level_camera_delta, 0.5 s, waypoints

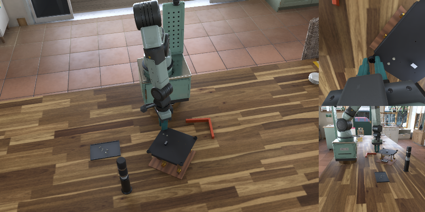R -13 1088 978, 1 100 -1, 35 -1 -94, 18. Camera 1213, -2 70 71, 100 3 0

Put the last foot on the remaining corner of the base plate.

R500501500500500500515
